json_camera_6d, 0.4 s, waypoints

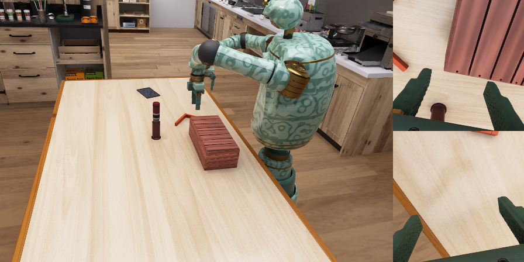R 35 -251 1734, -7 86 51, -100 -6 -5, 96. L -4 -130 1476, -5 89 45, 25 45 -86, 67. Base. Camera 1575, 7 -86 -51
{"right": {"position": [0.035, -0.251, 1.734], "rotation": [0.013, 0.512, -0.859, -0.997, -0.057, -0.049], "gripper": 0.096}, "left": {"position": [-0.004, -0.130, 1.476], "rotation": [0.966, -0.066, 0.249, 0.252, 0.448, -0.858], "gripper": 0.067}, "base": [0.000, 0.000, 0.000]}

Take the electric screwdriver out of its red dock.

{"right": {"position": [0.035, -0.251, 1.734], "rotation": [0.013, 0.512, -0.859, -0.997, -0.056, -0.049], "gripper": 0.096}, "left": {"position": [-0.088, -0.148, 1.443], "rotation": [0.963, -0.074, 0.260, 0.263, 0.477, -0.839], "gripper": 0.089}, "base": [0.000, 0.000, 0.000]}
